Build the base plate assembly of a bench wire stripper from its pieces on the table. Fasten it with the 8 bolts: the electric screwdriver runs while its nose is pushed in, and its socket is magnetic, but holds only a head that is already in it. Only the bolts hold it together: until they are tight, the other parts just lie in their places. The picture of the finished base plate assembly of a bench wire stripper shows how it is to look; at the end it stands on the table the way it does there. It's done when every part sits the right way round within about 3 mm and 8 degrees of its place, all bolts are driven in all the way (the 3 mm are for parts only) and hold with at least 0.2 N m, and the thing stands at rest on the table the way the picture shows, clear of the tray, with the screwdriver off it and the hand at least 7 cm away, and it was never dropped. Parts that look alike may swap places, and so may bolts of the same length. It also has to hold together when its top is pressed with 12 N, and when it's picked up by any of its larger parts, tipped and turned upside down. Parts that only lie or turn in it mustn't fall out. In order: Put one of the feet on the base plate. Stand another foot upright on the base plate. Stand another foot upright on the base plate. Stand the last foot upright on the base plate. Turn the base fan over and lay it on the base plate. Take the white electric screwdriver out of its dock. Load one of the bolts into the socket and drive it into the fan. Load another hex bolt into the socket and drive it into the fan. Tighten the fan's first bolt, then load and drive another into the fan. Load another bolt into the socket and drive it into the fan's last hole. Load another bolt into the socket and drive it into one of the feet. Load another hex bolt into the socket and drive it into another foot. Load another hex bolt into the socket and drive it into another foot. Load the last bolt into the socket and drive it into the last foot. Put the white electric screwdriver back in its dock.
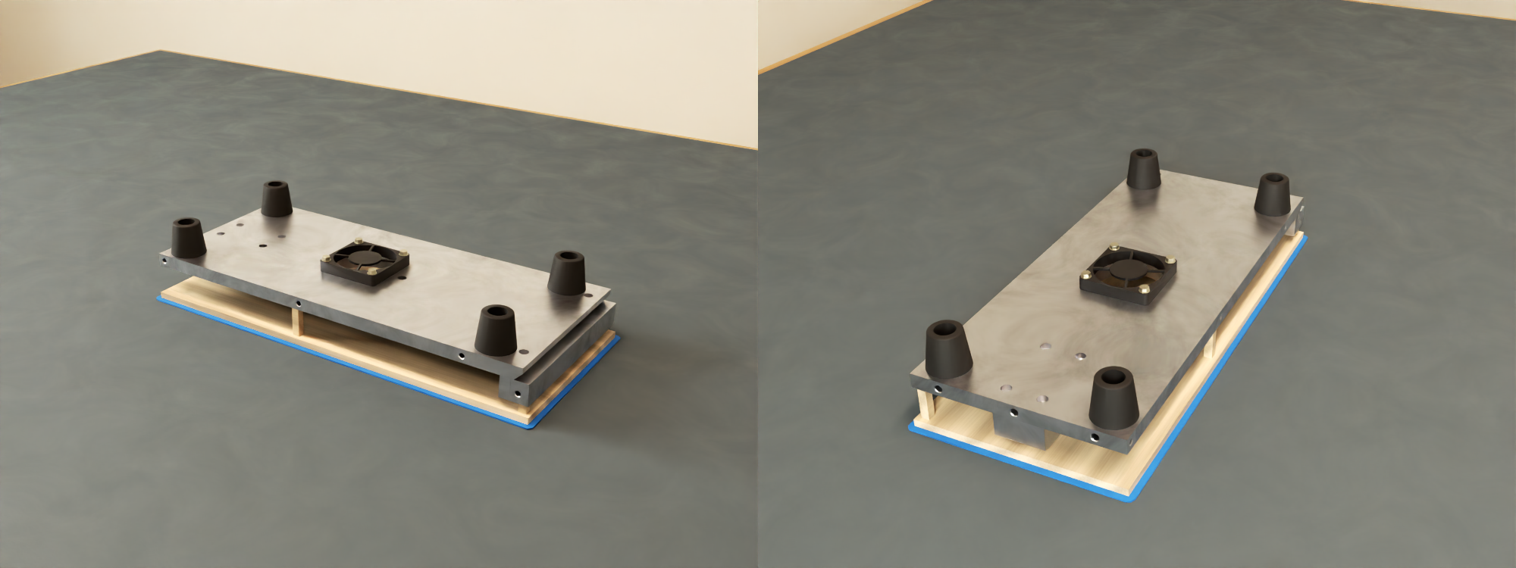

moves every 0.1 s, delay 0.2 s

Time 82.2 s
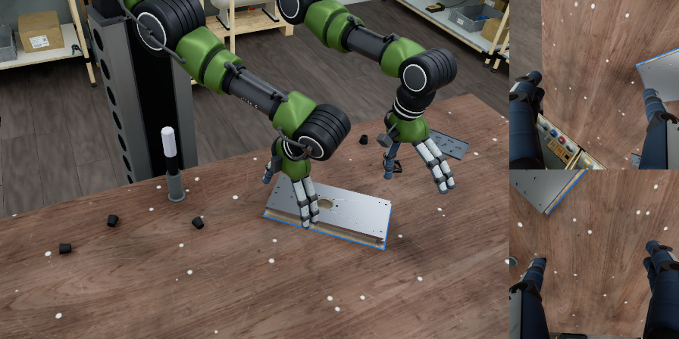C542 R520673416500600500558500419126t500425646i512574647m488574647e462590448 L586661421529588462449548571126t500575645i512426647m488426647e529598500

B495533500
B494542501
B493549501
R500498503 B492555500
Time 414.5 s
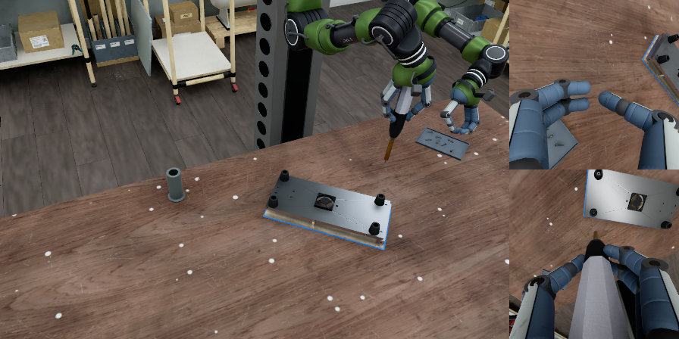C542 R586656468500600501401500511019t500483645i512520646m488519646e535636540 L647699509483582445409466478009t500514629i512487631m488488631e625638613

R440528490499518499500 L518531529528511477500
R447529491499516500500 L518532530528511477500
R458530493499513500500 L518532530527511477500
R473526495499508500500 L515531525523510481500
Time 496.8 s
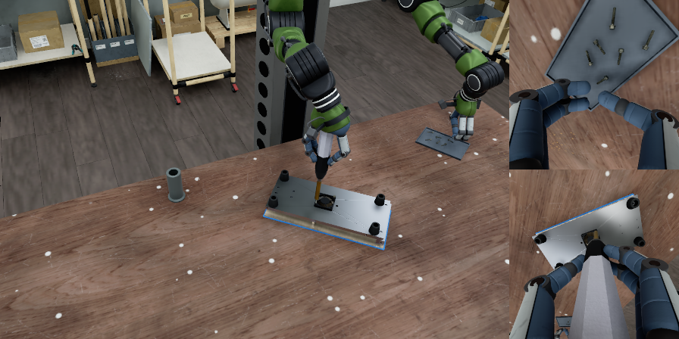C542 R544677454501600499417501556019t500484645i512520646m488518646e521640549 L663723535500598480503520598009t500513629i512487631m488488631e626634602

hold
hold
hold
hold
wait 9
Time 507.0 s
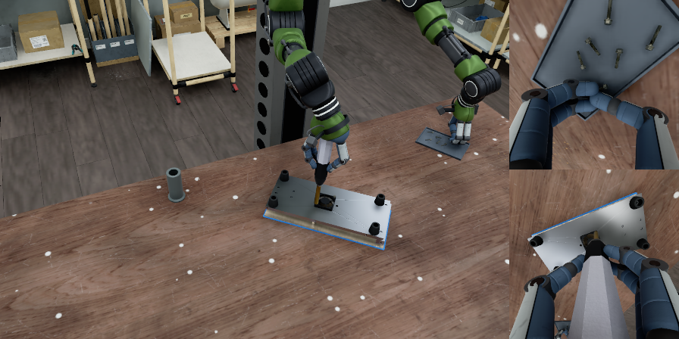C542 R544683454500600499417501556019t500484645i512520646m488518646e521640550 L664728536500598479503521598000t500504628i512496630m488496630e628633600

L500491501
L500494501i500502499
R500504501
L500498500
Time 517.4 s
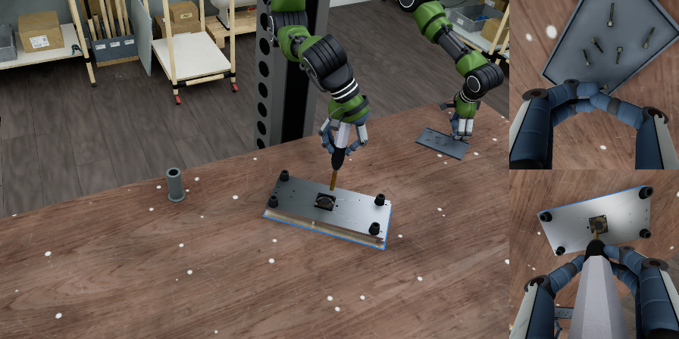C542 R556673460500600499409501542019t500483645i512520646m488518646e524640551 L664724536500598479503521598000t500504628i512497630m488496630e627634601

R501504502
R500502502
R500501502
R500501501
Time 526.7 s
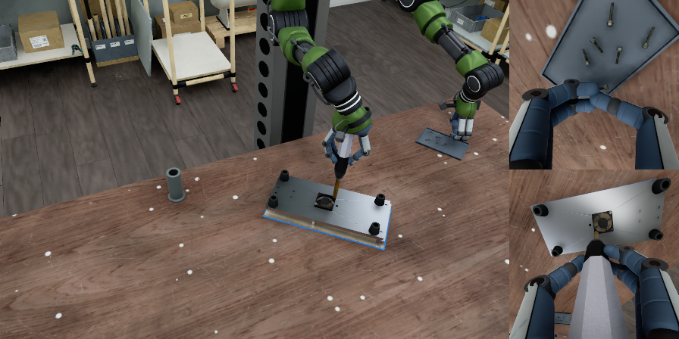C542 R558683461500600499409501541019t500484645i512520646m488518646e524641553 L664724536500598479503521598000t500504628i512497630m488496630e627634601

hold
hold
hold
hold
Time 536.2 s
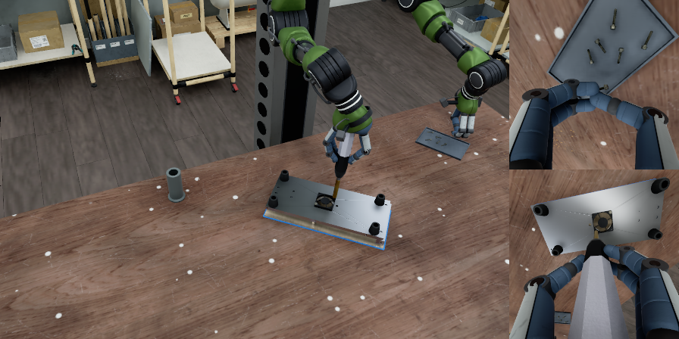C542 R559680462500600499408500540019t500483645i512520646m488518646e524641552 L663719535497597478498522597000t500504628i512497630m488496630e627635603

R543459525500489500500 L479482484492477530500
R546460526500488499500 L478483483494476531500
R548462528500487499500 L478484482495476531500
R548463529500487499500 L477485482497476531500
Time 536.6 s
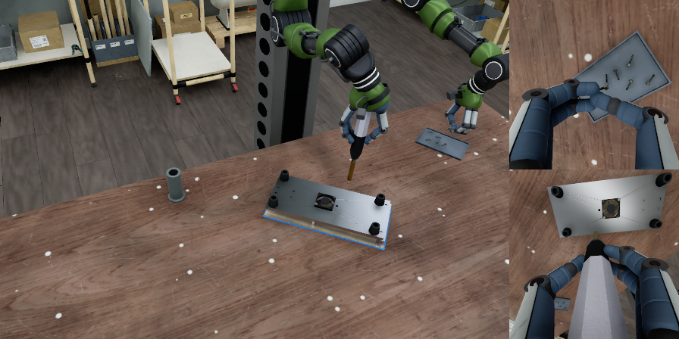C542 R570667468500600498405500530019t500483645i512520646m488518646e527640552 L655713529474590465467526591000t500504628i512497630m488496630e632633602

R549464531500487500500 L478485483498476531500
R550465532500487500500 L477485484499476531500
R551467533500487500500 L479484484500475531500
R551469533501487500500 L479484484501476531500
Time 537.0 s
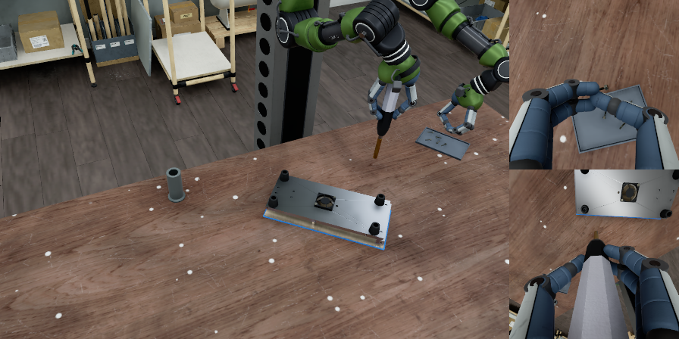C542 R587655478501600498401501515019t500483645i512520646m488518646e532639549 L647708522456576452437512576000t500504628i512497630m488496630e636631600

R551471533501486500500 L479485483502476531500
R553473532500486499500 L479485483502477531500
R553475532500486499500 L478485483503477532500
R553477532500486499500 L478484484503478532500
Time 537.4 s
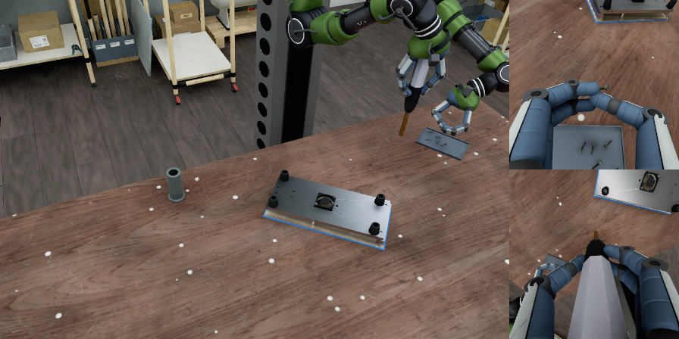C542 R604645489500600498400500500019t500483645i512520646m488518646e541637546 L640703516448559439418485556000t500504628i512497630m488496630e637630600

R547481529500488500500 L478484484504478532500
R538485524500490500500 L477484484504479532500
R525490517500493499500 L476484483504479533500
L476484483503480533500t500498499
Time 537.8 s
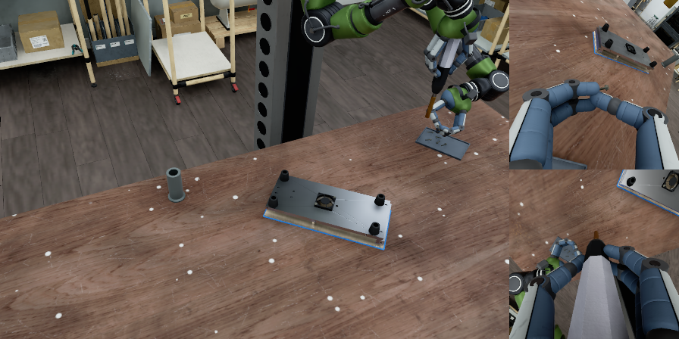C542 R621639499501600498401500484019t500483645i512520646m488518646e551633544 L633697509446542427418453533000t500504628i512497630m488496630e635631601

R504497504 L478486485503482530500i500502499m500504498
L481489488502485526500i500501499m500503498
L487492492502489518500t500500501m500501499
L493495496501494510500
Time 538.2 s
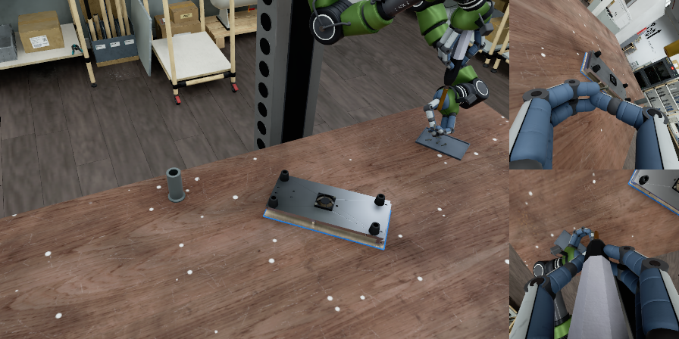C542 R626637502502600498402501480019t500483645i512520646m488518646e553632544 L626692503451526417436425514000t500504628i512498630m488496630e630633602

Lt500499500
Lm500502499
hold
L498499501499500500500
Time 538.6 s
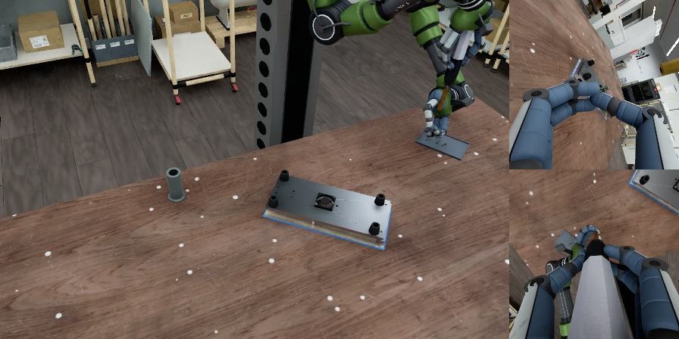C542 R626637502502600498402501480019t500483645i512520646m488518646e553632544 L624691501454522414445417509000t500504628i512497630m488496631e628634603

hold
hold
hold
hold
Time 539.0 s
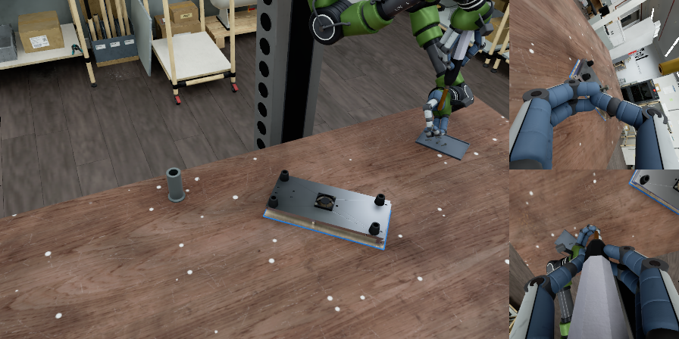C542 R626637502502600498402501480019t500483645i512520646m488518646e553632544 L624691501454521414445417509000t500504628i512497630m488496631e628634602

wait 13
Lt500500501i500500499
Li500499500
Lt500501500m500501499
Lt500501500
hold
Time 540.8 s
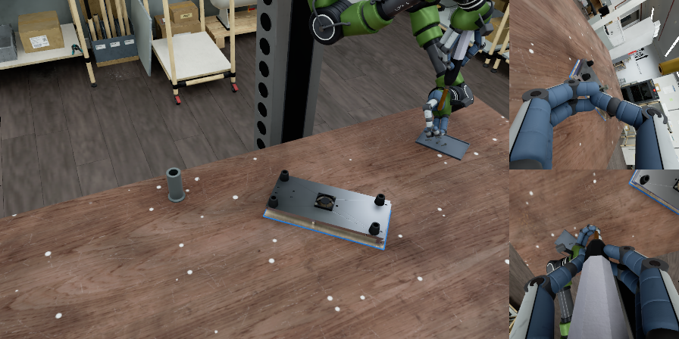C542 R626637502502600498402501480019t500483645i512520646m488518646e553632544 L624691501454521414445417509000t500504629i512496630m488496631e628634602

Li500501500
Lt500499500
hold
hold
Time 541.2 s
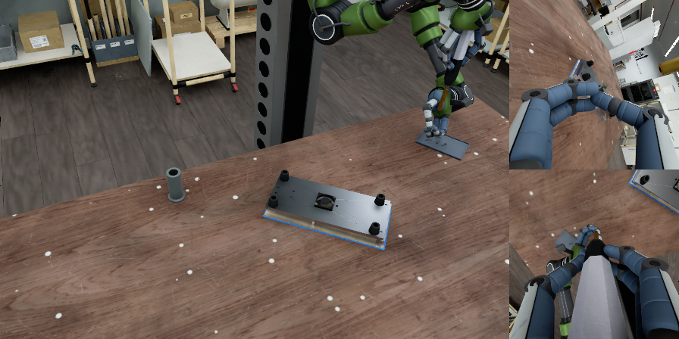C542 R626637502502600498402501480019t500483645i512520646m488518646e553632544 L624691501454521414445417509000t500505629i512496630m488496631e628634602

hold
Lt500500501
hold
Lm500501500
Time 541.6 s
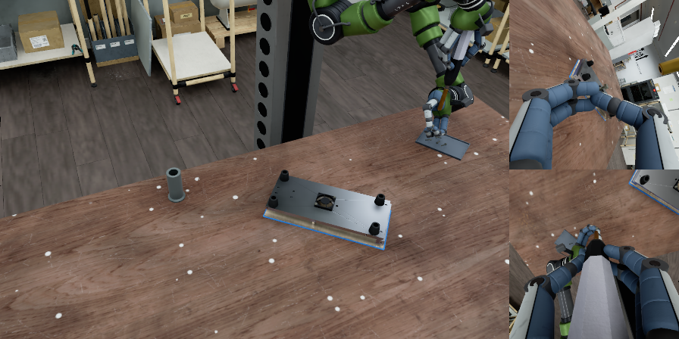C542 R626637502502600498402501480019t500483645i512520646m488518646e553632544 L624691501454521414445417509000t500504629i512497630m488495631e628634602

hold
Lt500501500i500499500
hold
hold
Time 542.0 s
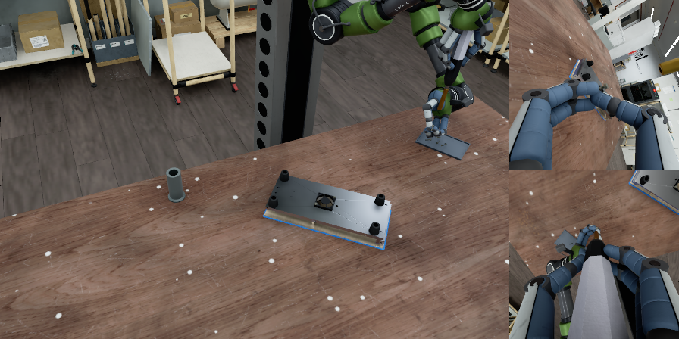C542 R626637502502600498402501480019t500483645i512520646m488518646e553632544 L624691501454521414445417509000t500504629i512497631m488495631e628634602

hold
Lt500499500i500501500m500501499
hold
hold
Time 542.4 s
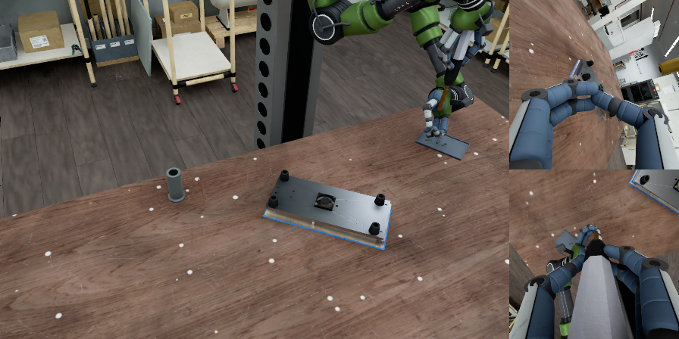C542 R626637502502600498402501480019t500483645i512520646m488518646e553632544 L624691501454521414445417509000t500505629i512496631m488495631e628634602

hold
hold
hold
hold
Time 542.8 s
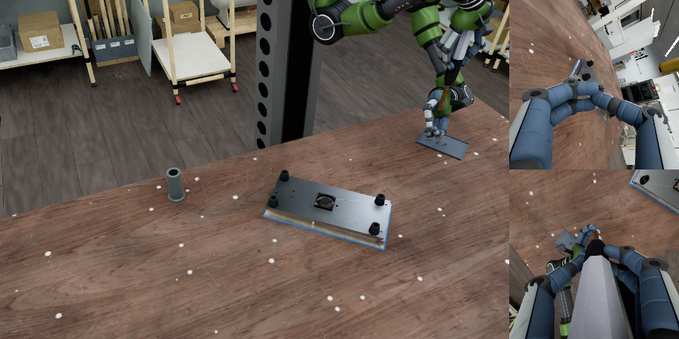C542 R626637502502600498402501480019t500483645i512520646m488518646e553632544 L624691501454521414445417509000t500504629i512496631m488495631e628634602

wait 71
Rm500478491
hold
hold
hold
hold
hold
hold
hold
R500505499501502501500
R501513496502505502500
R502519494504508503500
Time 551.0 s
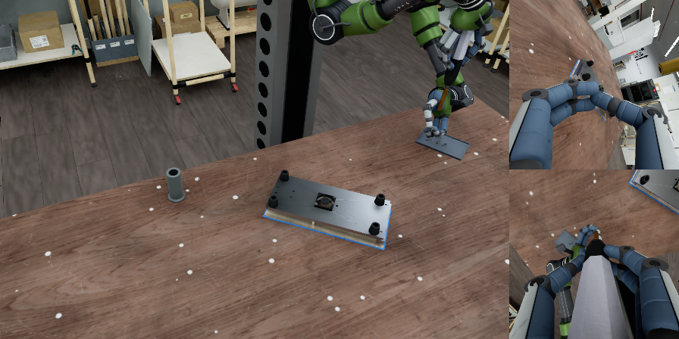C542 R626637502502600498402501480019t500484645i512520646m488518646e553632544 L624691501454521414445417509000t500504629i512496631m488495631e628634602

R503522494504509503500
R502521495504508503500
R501519496503507502500
R500513498
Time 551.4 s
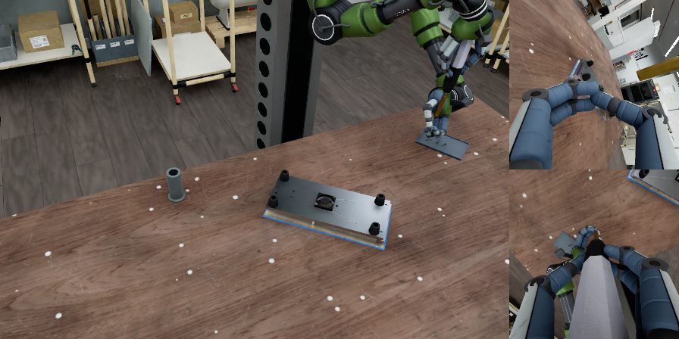C542 R627644500498600503401499488019t500484645i512520646m488518646e553632544 L624691501454521414445417509000t500504629i512496631m488495631e628634602

R499508500
R499504501500501500500
R499502501
R499501501 L500498502
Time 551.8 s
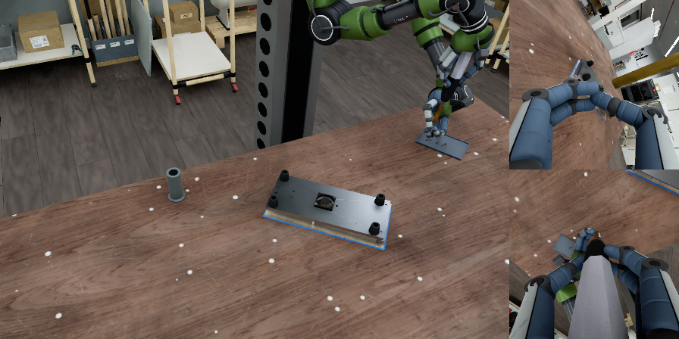C542 R627649499497600505400497493019t500484645i512520646m488518646e552633545 L624691501454521414445417509000t500504629i512496631m488495631e628634602

R499501501
hold
hold
hold
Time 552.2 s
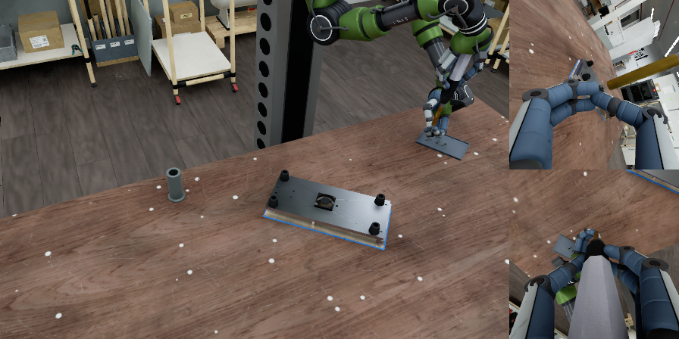C542 R627650499497600505400497493019t500484645i512520646m488518646e552633545 L624691501454521414445417509000t500504629i512496631m488495631e628634603

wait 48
R500499502
R501500502
hold
hold
hold
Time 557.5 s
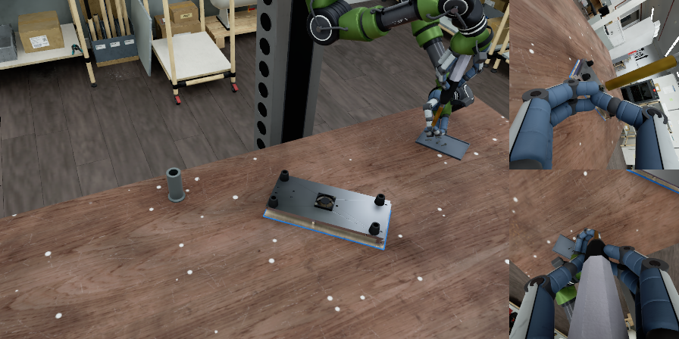C542 R627651500497600505400497493019t500484645i512520646m488518646e552633545 L624691501454521414445417509000t500504629i512496631m488495631e628634603

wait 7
Rm500477490
hold
hold
hold
hold
R500499500
hold
hold
hold
hold
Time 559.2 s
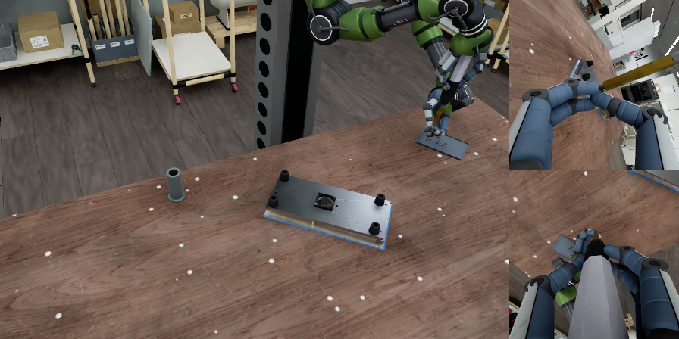C542 R628651499497600505400497493019t500484645i512520646m488518646e552633545 L624691501454521414445417509000t500504629i512496631m488495631e628634603

hold
hold
hold
R499498501
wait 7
R499498501
R498498501
hold
hold
hold
hold
hold
hold
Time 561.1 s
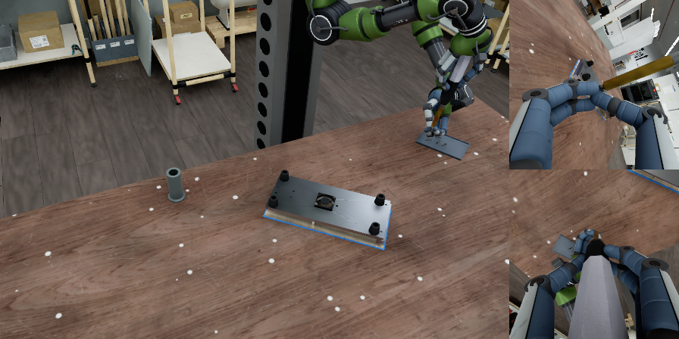C542 R627651499497600505400497493019t500484645i512520646m488518646e551633545 L624691501454521414445417509000t500504629i512496631m488495631e628634603

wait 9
R499499501
R500500502
hold
R500500502
hold
hold
R499499500 Lt500501500
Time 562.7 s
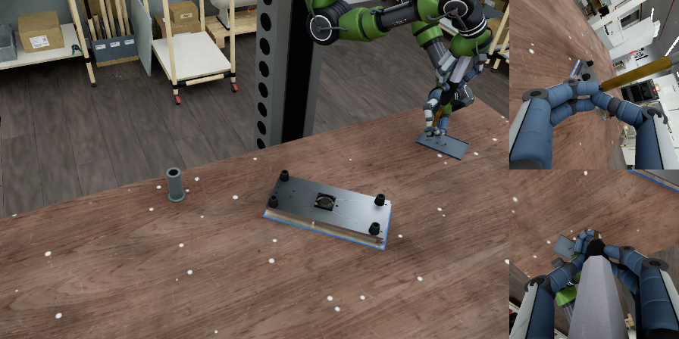C542 R628651500497600505400497493019t500484645i512520646m488518646e551633545 L624691501454521414445417509000t500504629i512496631m488495631e628634603

R499500500500503500500
R499500500499508501500
R499500501500503500500 Lt500499499i500502499m500503499
R499499501500493500500 Lt500499500i500500499m500501499
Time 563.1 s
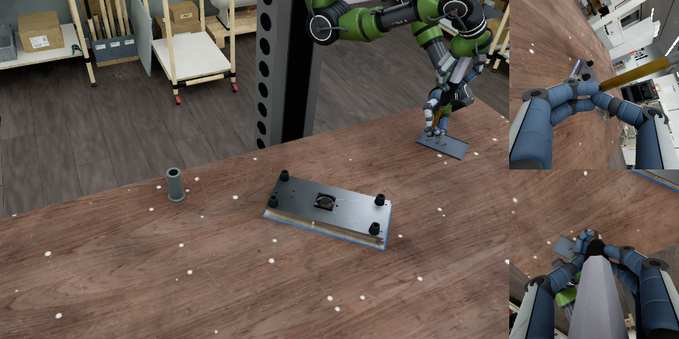C542 R628652499497600505400497497019t500484645i512520646m488518646e551633546 L624691501454521414445417509000t500505629i512496631m488495631e628634603

R499498501
R499497500500496500500 Lt500499500i500501499m500502499
R499495500500501500500 Li500500499m500501499
R499492500
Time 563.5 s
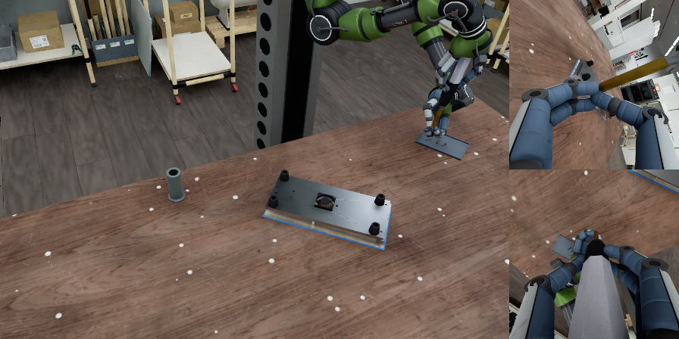C542 R628652499497600505400497491019t500483645i512520646m488518646e551633545 L624691501454521414445417509000t500504629i512496631m488496631e628634603

R499488501
R500486501 L499499501
R500484501
R500484501 Li500501500
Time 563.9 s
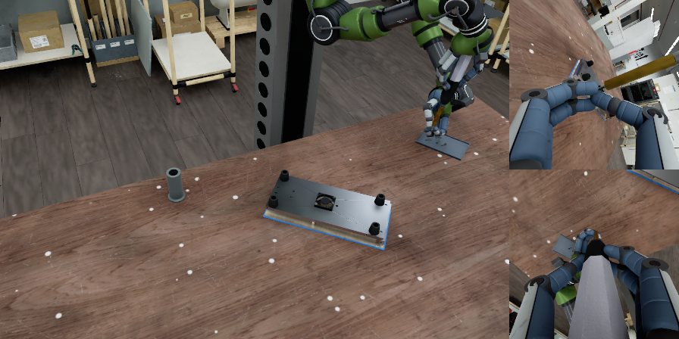C542 R627649499497600505400497493019t500484645i512520646m488518646e552633544 L624691501454521414445417509000t500504629i512496630m488496631e628634603

R500488501
hold
R499496501 Lt500501500
Lt500501500
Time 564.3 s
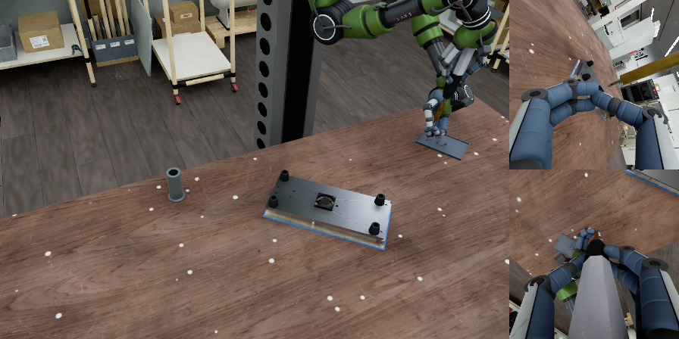C542 R628646499497600505400497493019t500484645i512520646m488518646e554632543 L624691501454521414445417509000t500504629i512496630m488496631e628634602

Lt500500501
Lt500499500
hold
L499499501
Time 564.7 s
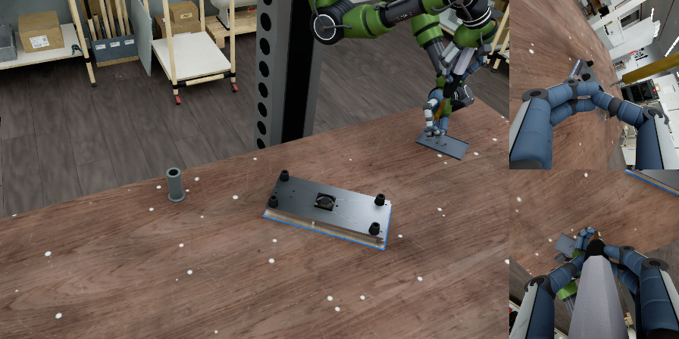C542 R628645499497600505400497493019t500484645i512520646m488518646e554632543 L624691501454521414445417509000t500504629i512496630m488496631e628634602

hold
hold
hold
hold
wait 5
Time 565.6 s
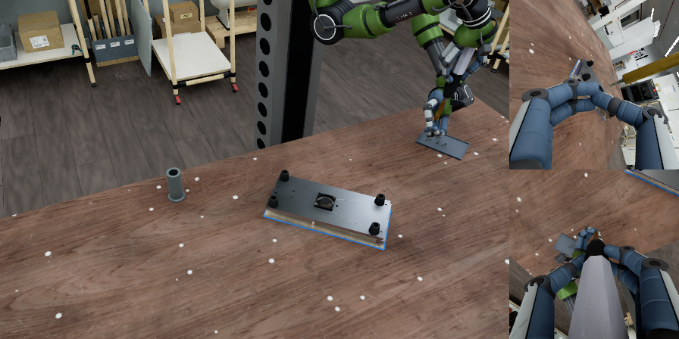C542 R628645499497600505400497493019t500484645i512520646m488518646e554632543 L624691501454521414445417509000t500504629i512496630m488496631e628634602

hold
hold
hold
hold
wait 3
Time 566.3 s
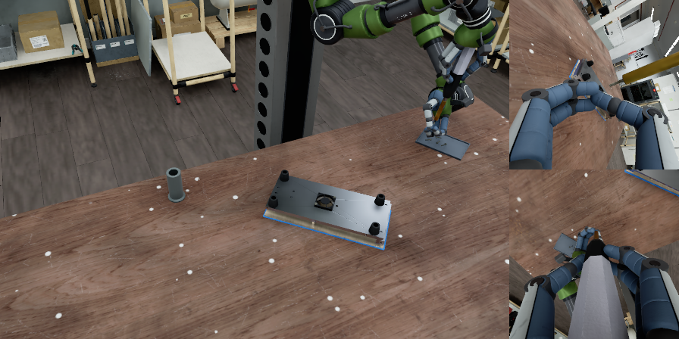C542 R628645499497600505400497493019t500484645i512520646m488518646e554632543 L624691501454521414445417509000t500504629i512496630m488496631e628634602

hold
hold
hold
hold
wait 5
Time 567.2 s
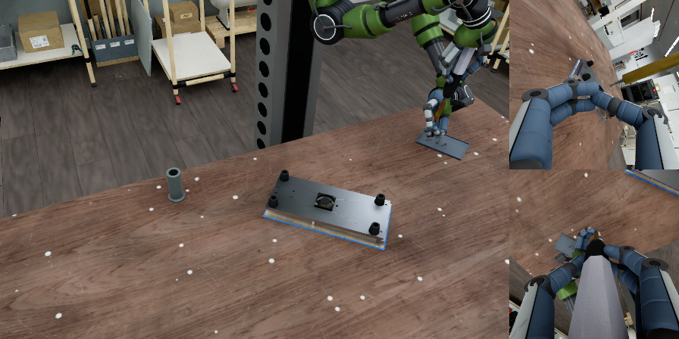C542 R628645499497600505400497493019t500484645i512520646m488518646e554632543 L624691501454521414445417509000t500504629i512496630m488496631e628634602

hold
hold
hold
hold
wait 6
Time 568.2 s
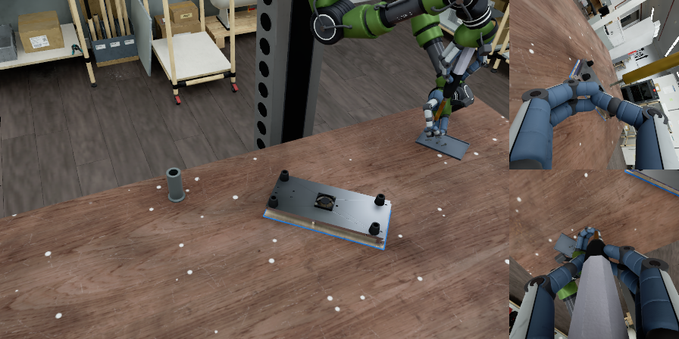C542 R628645499497600505400497493019t500484645i512520646m488518646e554632543 L624691501454521414445417509000t500504629i512496630m488496631e628634602

hold
hold
hold
hold
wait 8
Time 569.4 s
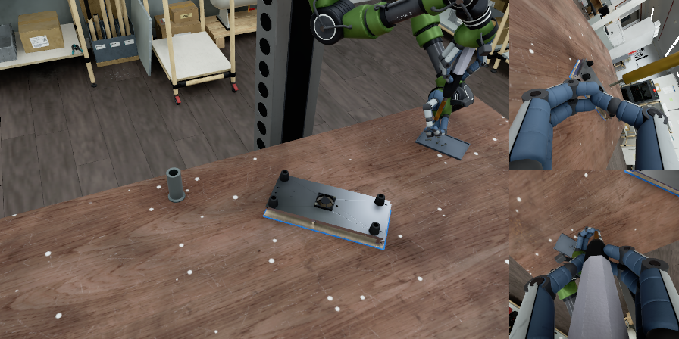C542 R628645499497600505400497493019t500484645i512520646m488518646e554632543 L624691501454521414445417509000t500504629i512496630m488496631e628634602

hold
hold
hold
hold
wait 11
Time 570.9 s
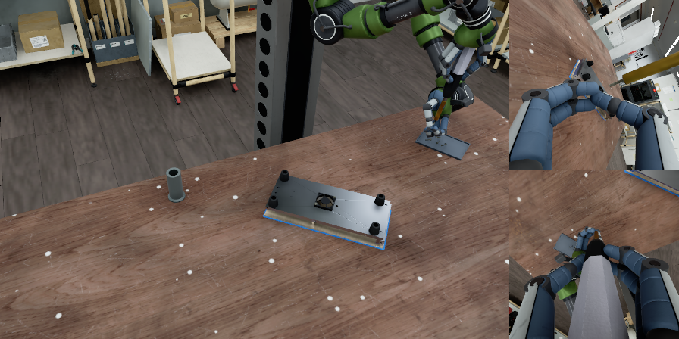C542 R628645499497600505400497493019t500484645i512520646m488518646e554632543 L624691501454521414445417509000t500504629i512496630m488496631e628634602

hold
hold
hold
hold
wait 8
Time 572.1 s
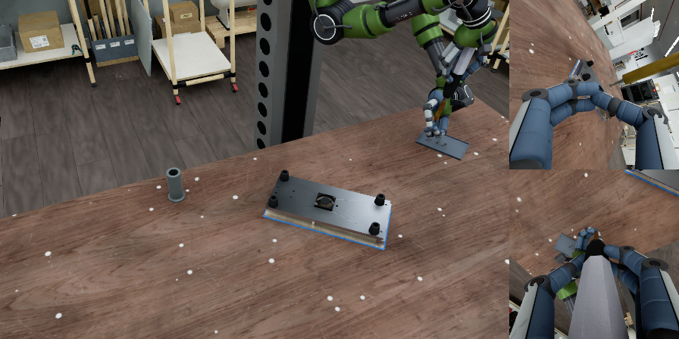C542 R628645499497600505400497493019t500484645i512520646m488518646e554632543 L624691501454521414445417509000t500504629i512496630m488496631e628634602

hold
hold
hold
hold
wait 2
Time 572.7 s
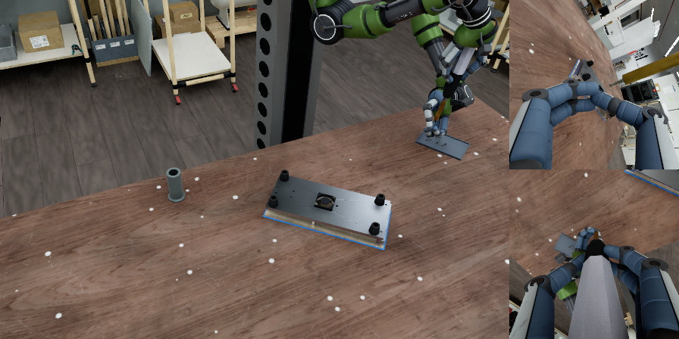C542 R628645499497600505400497493019t500484645i512520646m488518646e554632543 L624691501454521414445417509000t500504629i512496630m488496631e628634602

hold
hold
hold
hold
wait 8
